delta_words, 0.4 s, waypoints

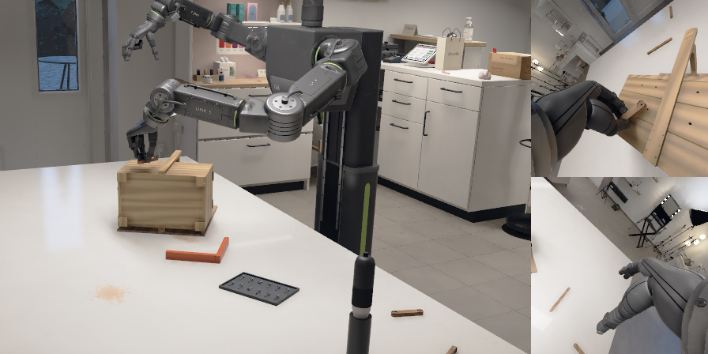R -387 213 2214, 0 100 0, -88 0 -48, 81, tips 13 -11 103, 20 89 104, 5 89 105, -8 34 56, -18 33 51. L -299 428 1751, 0 100 0, 79 0 -61, 8, tips 13 -28 104, 20 -48 106, 6 -48 105, -9 -36 47, -18 -35 43. Base. Camera 622, 1 26 97, 100 -4 0

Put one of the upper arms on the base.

R right 0t500500500i500500500m500500500r500499501l500500500 L right 1 down 3 near 1 close 8t501489496i499505498m499505498r500500500l500500500 B500500500
